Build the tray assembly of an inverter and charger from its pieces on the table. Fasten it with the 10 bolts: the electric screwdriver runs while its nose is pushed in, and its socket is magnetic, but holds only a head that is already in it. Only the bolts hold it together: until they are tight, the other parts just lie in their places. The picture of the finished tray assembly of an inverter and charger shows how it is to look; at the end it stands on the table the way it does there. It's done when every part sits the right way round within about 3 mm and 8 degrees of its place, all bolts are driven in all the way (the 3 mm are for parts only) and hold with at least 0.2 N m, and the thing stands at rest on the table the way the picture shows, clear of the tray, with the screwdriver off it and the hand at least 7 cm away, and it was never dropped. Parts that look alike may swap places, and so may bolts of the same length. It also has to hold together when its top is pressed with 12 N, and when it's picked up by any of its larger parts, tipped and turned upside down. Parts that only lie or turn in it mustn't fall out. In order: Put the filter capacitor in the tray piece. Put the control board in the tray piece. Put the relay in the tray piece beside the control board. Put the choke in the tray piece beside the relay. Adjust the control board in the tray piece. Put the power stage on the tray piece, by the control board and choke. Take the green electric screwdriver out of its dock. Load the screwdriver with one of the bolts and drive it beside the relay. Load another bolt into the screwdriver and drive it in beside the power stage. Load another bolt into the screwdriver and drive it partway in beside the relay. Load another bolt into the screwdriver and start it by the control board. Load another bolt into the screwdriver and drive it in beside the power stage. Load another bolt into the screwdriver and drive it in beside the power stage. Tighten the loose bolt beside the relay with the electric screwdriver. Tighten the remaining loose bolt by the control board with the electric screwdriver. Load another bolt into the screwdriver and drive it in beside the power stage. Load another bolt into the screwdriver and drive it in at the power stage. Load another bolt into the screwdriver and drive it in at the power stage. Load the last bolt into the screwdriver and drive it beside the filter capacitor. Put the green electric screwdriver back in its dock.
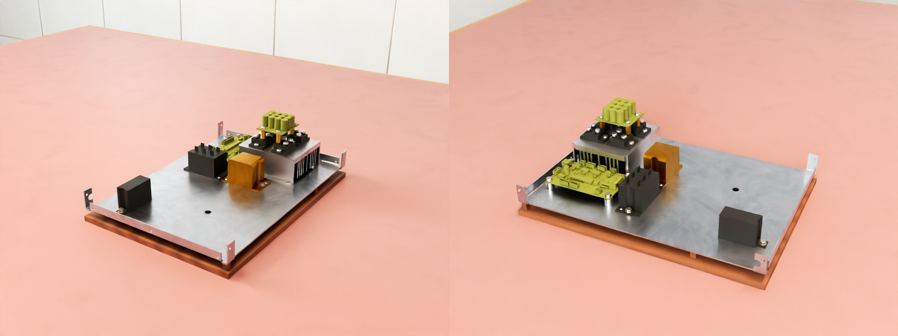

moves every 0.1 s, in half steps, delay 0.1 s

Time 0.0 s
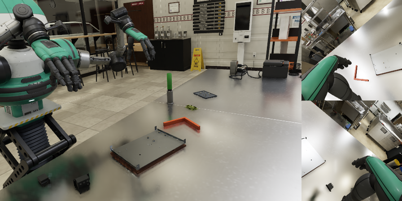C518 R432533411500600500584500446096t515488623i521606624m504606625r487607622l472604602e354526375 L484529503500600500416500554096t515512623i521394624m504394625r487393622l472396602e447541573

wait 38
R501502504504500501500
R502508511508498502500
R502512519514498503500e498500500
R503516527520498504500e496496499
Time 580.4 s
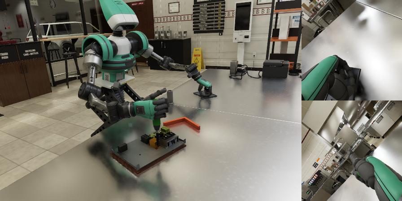C518 R512564453588495548547490412000t566595580i522546577m505544576r489542575l471545575e415572523 L586617606500600500410500543000t517460607i519448609m506456574r490460566l479461560e528569694

Li501505497
L500494500t501497498m500500497r500500497l501500497
L500490502m500500497r500500497
L500490502m500500497r500500497l501500497
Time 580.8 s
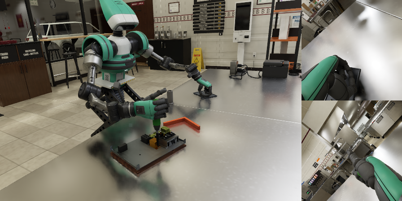C518 R512564453588495548547490412000t566595580i522546577m505544576r489542575l471545575e415572523 L586616606500600500410500543000t518461606i520449608m506456570r490460563l479461557e528569694

Lm500500497r500500497
Lm500500497
Lr500499498l500499499
Lm500499498
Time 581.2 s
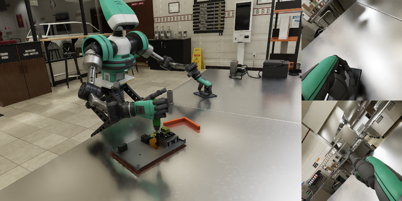C518 R512564453588495548547490412000t566595580i522546577m505544576r489542575l471545575e415572523 L586616606500600500410500543000t518461606i520449608m506456566r491460559l479460554e528569695

Ll500499499
Lr499499499l500499499
hold
Lr499499499
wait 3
Lr500499500
R500494500 L500494500
R500486500 L500488500
R504472499 L495474497498506498500
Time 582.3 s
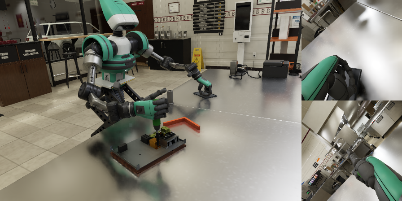C518 R512563453588495548547490412000t566595580i522546577m505544576r489542575l471545575e415572523 L586615606500600500410500543000t518461606i520449608m506455565r490458558l479459553e529568694

R513458498502498502500 L489462492497512495500
R527440499503494505500 L479448483494522491500
R538428504505492505500 L466438475493530486500
R550424514507488507500 L452440466493538482500
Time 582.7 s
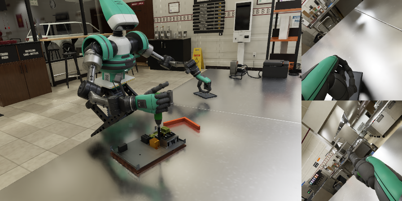C518 R518552453586495551550493414000t566595580i522546577m505544576r489542575l471545575e417567519 L583605602507600496417507556000t518461606i520449608m506455565r490458558l479459553e529566698

R560426528510486510500 L444450456494542480500
R562434545512484511500 L437462450494544478500
R561448559514482511500 L433468446495544476500
R559460571514480511500e516476489 L430476443497542477500
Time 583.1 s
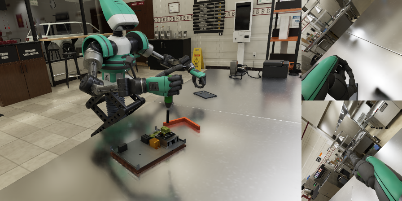C518 R530539462580495560561504421000t566595580i522546577m505544576r489542575l471545575e422559515 L571596591520597489440521578000t518461606i520449608m506455565r490458558l479459553e529565699

R558468577514480511500 L430482443497542475500
R557480581514480511500 L430488443499542473500e506502483
R554490584514480511500 L432492443499542473500
R552500588514480511500 L432496441501542474500
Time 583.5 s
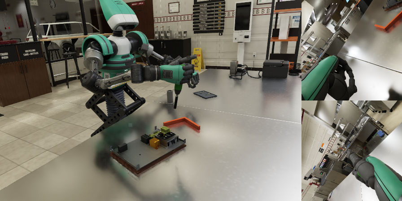C518 R541535479570494571571517431000t566595580i522546577m505544576r489542575l471545575e427557514 L557593579534592481471530591000t518461606i520449608m506455565r490458558l479459553e530566695

R547502591512480511500 L431502439504540472500
R544508593512482511500e516502503 L429508439506538471500
R540512594512482511500 L429514439506538469500
R536518593512482511500 L430522443506538469500
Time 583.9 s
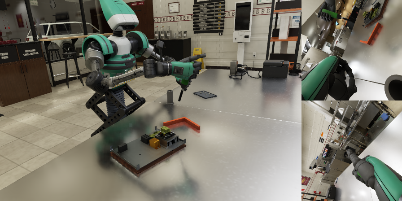C518 R550537499561491579577529444000t566595580i522546577m505544576r489542575l471545575e430558516 L543594565546585473504528596000t518461606i520449608m506455565r490458558l479459553e531569685

R532522592512480511500 L431528445508538469500
R531530590512480511500 L434536452511536467500
R527536587512482511500 L437540457511534467500
R523544588512484511500e515518515 L444550462510530469500
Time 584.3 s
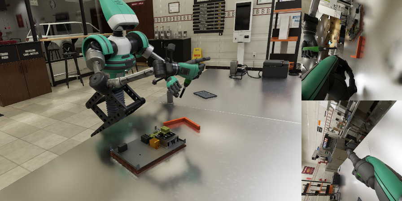C518 R556543518550487586582539458000t566595580i522546577m505544576r489542575l471545575e435561519 L530601554557575466534516593000t518461606i520449608m506455565r490458558l479459553e530572675

R519552588513484509500 L456558467510528471500
R512560582511484508500 L466558475509522475500
R505566576509484508500 L477552483507516483500
R493570566509486508500 L487538491504510491500
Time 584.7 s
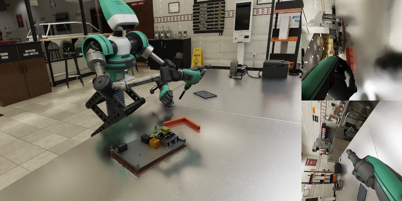C518 R558555535541483590583547471000t566595580i522546577m505544576r489542575l471545575e437567524 L523613548564567461551502586000t518461606i520449608m506455565r490458558l479459553e528574668

R485570556507490507500e484528517 L495524495501504496500e497500493
R479560545505492505500 L498510500
R475548532
R478532520502496502500 L498500502
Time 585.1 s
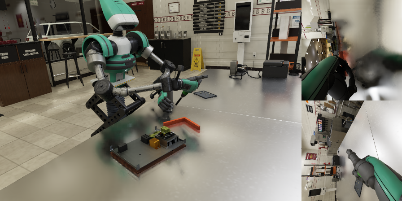C518 R554568545536480591583551478000t566595580i522546577m505544576r489542575l471545575e433573527 L523616547564566461552500585000t518461606i520449608m506455565r490458558l479459553e528574667

R484516511
R491504506 L500500500
hold
hold
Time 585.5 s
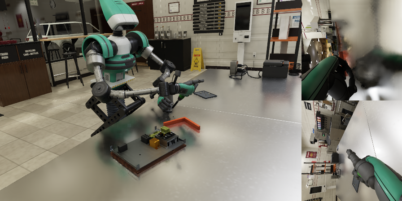C518 R552571547536480591583552479000t566595580i522546577m505544576r489542575l471545575e431575528 L522616547564566461552501585000t518461606i520449608m506455565r490458558l479459553e527574667

hold
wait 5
R500502502
R499506504
R497508504498500502500
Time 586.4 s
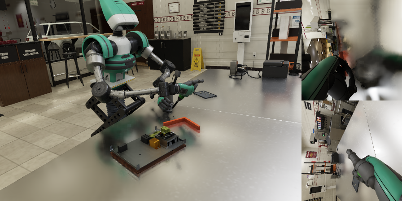C518 R552572547536480591583552479000t566595580i522546577m505544576r489542575l471545575e431575528 L522616547564566461552501585000t518461606i520449608m506455565r490458558l479459553e527574667

R497508504
R497508504
R497508504
R495506503
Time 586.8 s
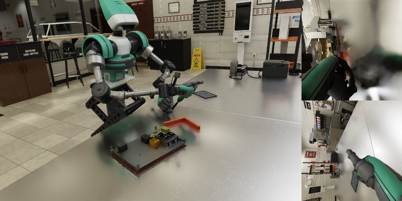C518 R551573547536480591583551479000t566595580i522546577m505544576r489542575l471545575e430575528 L523616547564566461552501585000t518461606i520449608m506455565r490458558l479459553e527574667

R493506505
R493508507
R492510509
R492512511
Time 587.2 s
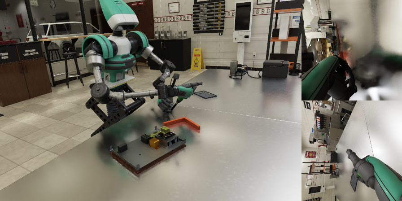C518 R550575549536480591583551479000t566595580i522546577m505544576r489542575l471545575e429576529 L522616547564566461552501585000t519462606i520449608m506455565r490458558l479459553e528574667

R492514511
R493512507
R493508503
L502500498500500498500t499496499
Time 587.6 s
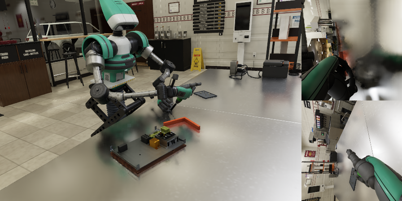C518 R549576550535481592583551478000t566595580i522546577m505544576r489542575l471545575e428577529 L522616548564566461552501585000t519462606i520449608m506455565r490458558l479459553e527574667

R498508502
R498510502
R500510502
R500506502 Lt499496498
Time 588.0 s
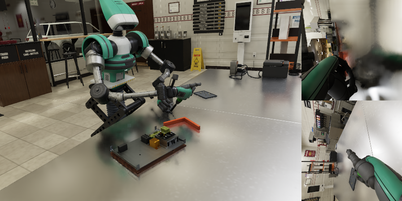C518 R549577549535482592583551479000t566595580i522546577m505544576r489542575l471545575e428577529 L522616548564566461552500585000t518462606i520449608m506455565r490458558l479459553e527574667

R498502502
R497502504
R497502505
hold
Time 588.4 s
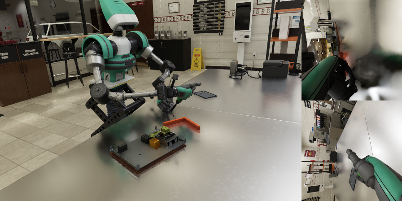C518 R549576550535482592584550478000t566595580i522546577m505544576r489542575l471545575e428577529 L522616548564566461552500585000t518462606i520449608m506455565r490458558l479459553e527574667

R498504502
R501500496
R506494491
R508490491
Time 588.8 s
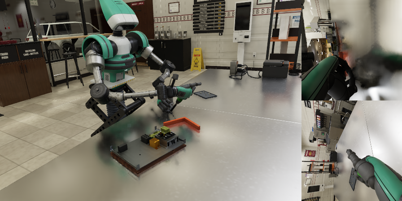C518 R550576549535481592583551479000t566595580i522546577m505544576r489542575l471545575e429577529 L522616547564566461552500585000t517462606i520449607m506455565r490458558l479459553e527574667

R508488491
R507486493e506490491
R507486495 L500500500t500495498
R509484496
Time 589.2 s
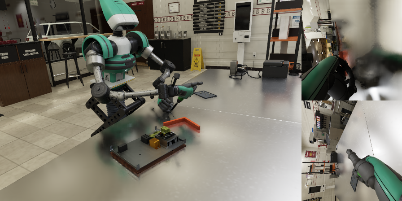C518 R551573547536480591583551479000t566595580i522546577m505544576r489542575l471545575e430575528 L523616547564566461552500585000t517461607i520449608m506455565r490458558l479459553e528574667

R509482494
R507486495
hold
hold
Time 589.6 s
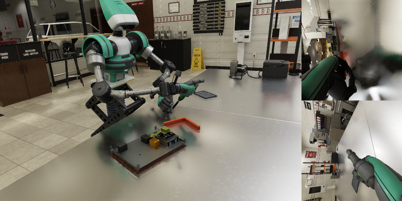C518 R553571546536480591583552479000t566595580i522546577m505544576r489542575l471545575e432574527 L523616547564566461552500585000t517461607i520449608m506455565r490458558l479459553e528574667

R500498500
hold
Li500503499
R500498502
Lt501495497
hold
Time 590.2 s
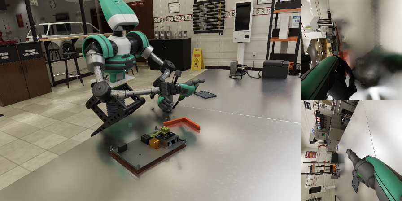C518 R553571547536480591583551479000t566595580i522546577m505544576r489542575l471545575e432574527 L523616547564566461552500585000t517461607i519449608m506455565r490458558l479459553e528574667

hold
hold
hold
hold
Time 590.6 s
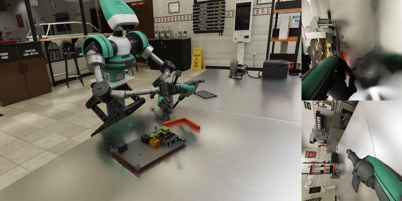C518 R553571547536480591583552479000t566595580i522546577m505544576r489542575l471545575e432574527 L523616547564566461552500585000t517461607i519449608m506455565r490458558l479459553e528574667

hold
hold
R500498500
hold
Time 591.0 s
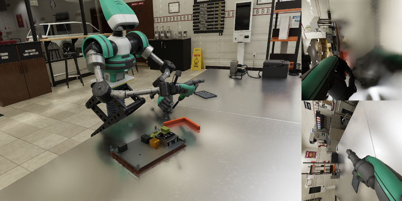C518 R553571547536480591583552479000t566595580i522546577m505544576r489542575l471545575e432574527 L523616547564566461552500585000t517461607i519449608m506455565r490458558l479459553e528574667

hold
hold
hold
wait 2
Lt502495497
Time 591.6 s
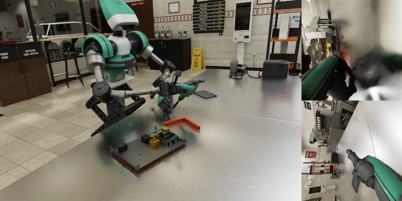C518 R553571547536480591583552479000t566595580i522546577m505544576r489542575l471545575e432574527 L523616547564566461552500585000t517461607i519449608m506455565r490458558l479459553e528574667

hold
hold
hold
hold
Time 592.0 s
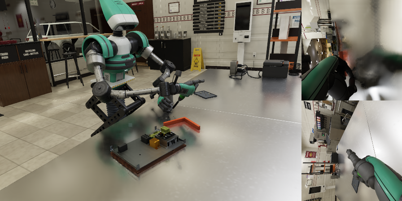C518 R553571547536480591583552479000t566595580i522546577m505544576r489542575l471545575e432574527 L523616547564566461552500585000t518461606i519449608m506455565r490458558l479459553e528574667

hold
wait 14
Lt500495497
hold
hold
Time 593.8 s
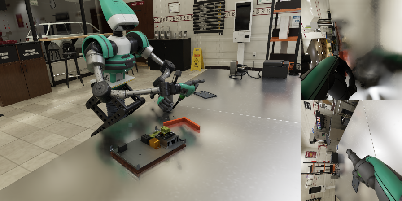C518 R553571547536480591583552479000t566595580i522546577m505544576r489542575l471545575e432574527 L523616547564566461552500585000t517461606i519449608m506455565r490458558l479459553e528574667

Lt500496498i500503499
R500494498 L500496502t500498499i500501499
R503490496 L497488504t500501500i501500500
R498478487496504499500 L500468510499498504500i500499500
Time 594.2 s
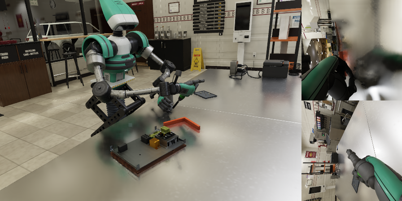C518 R553570546536480591583552479000t566595580i522546577m505544576r489542575l471545575e432574527 L522615548564566461552500585000t517461606i519449608m506455565r490458558l479459553e528574667

R491468476493508496500 L505450517498494510500i499497500m500501503r500500502l500500502
R476458456489514494500 L519436528497490516500t500506500i498492500m500501505
R461456441486518491500 L532430541498486522500t500501500i499497500m500500503l501503503
R449460430484522489500 L546434554497482526500t500504500i499495500m500500502r500500502l501502503
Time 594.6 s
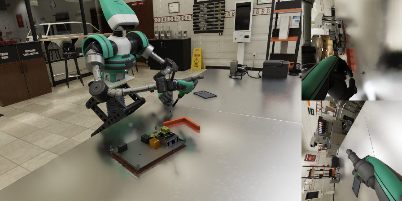C518 R549563538543485589583546468000t566595580i522546577m505544576r489542575l471545575e425571523 L526603554560571463546507589000t517465606i518443608m506456569r490458560l478460555e532569673

R442466425484522489500e427482479 L552444564496480528500t500501500m500500502l500501504
R436472422484522489500 L559456569498478528500t500502500r500500502
R433474419482522488500 L565462572500476529500m500500502r500500502l500500502
R433480419482522488500 L568472575500476529500i500499500m500500502r500500502
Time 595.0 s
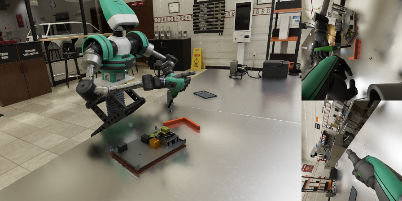C518 R535557518558492581579532447000t566595580i522546577m505544576r489542575l471545575e410568520 L539593570548583471527517595003t517466606i518440608m507456572r490458563l478461559e535563688

R433482417484522489500 L570480579500476529500m500500502r500500502e503454578
R435486417484522489500 L571486582501476527500m500500502
R435486419484522489500 L573490582501474525500t500501500i500499500r500501501
R437488420484522489500 L572496580503474525500
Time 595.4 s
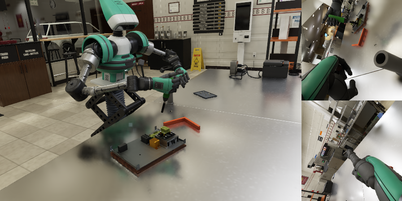C518 R524554503569495573572520434000t566595580i522546577m505544576r489542575l471545575e398567521 L551591585537590477509521597004t517467606i518439608m507456574r490458565l478461559e534553704

R436490422482522488500e465508520 L572500578503474525500r500501501
R436494422482524486500 L570504577503474525500
R433496419482524486500 L568508577505474524500
R436502424482524488500e486528530 L570514577508472522500
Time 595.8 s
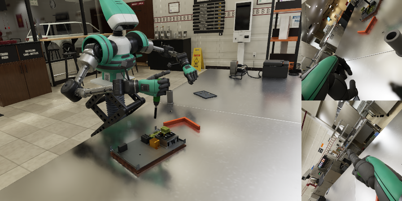C518 R511553486579496561561504421000t566595580i522546577m505544576r489542575l471545575e392571526 L565592602524596485487518597005t517467606i518439608m507456574r490459566l478461559e530546714

R442504435482524488500 L572522578508472522500
R457506452486520489500 L570532575508472522500
R471504472489514492500e500522520 L565544570510472522500
R484502487493508494500 L555552560510474520500
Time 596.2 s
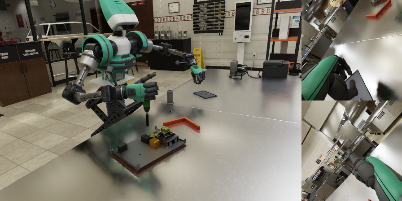C518 R502554474587495548548490413000t566595580i522546577m505544576r489541575l471545575e391576532 L580600620508600495463507592005t517467606i518439608m507456574r490459566l478461559e528543718

L543556548509476516500
L529546530508482512500
L515534517505488507500
L506518509504494503500
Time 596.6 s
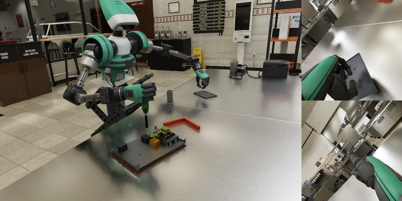C518 R501554474588495548547490412000t566595580i522546577m505544576r489541575l471545575e391577532 L585609626500600499452500588005t517467606i518439608m507456574r490459566l478461559e529546717

hold
hold
hold
hold
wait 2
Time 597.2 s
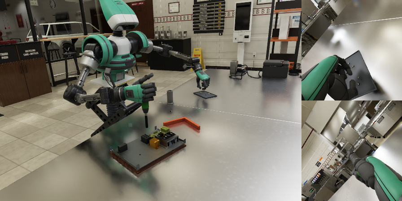C518 R501554474588495548547490412000t566595580i522546577m505544576r489541575l471545575e391577532 L585609626500600500452500588005t517467606i518439608m507456574r490459566l478461559e529546717

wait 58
L495498493500502500500
L487498483500506500500
L472498466500510500500
L459498449500514500500e510508480
L446498434500518500500
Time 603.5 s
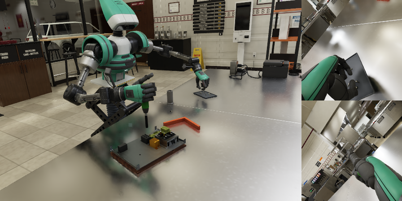C518 R501554474588495548547490412000t566595580i522546577m505544576r489541575l471545575e391577532 L580609619500600500457500590005t517467606i518439608m507456574r490459566l478461559e530547714

L438498424500522500500
L435500419500524500500
L435500417498524500500
L433502419498524500500
